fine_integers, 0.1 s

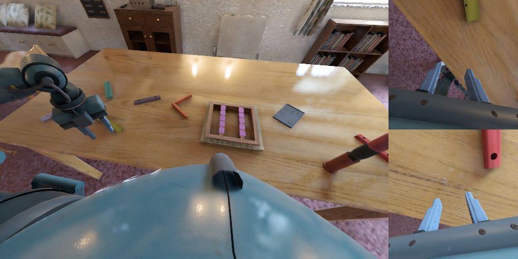R 371 -655 63, 0 0 -100, 50 -86 0, 45. L 302 368 132, 0 0 -100, 66 -75 0, 46. Base. Camera 103 13 486, 59 11 -80, 18 -98 0
37112,-65490,6293,-30306,-8211,35,4550,30169,36840,13171,-29346,-11157,11,4560,0,0,0

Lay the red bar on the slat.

37058,-65471,6369,-30316,-8211,19,4550,30108,36881,13178,-29353,-11165,4,4560,3298,-2861,20
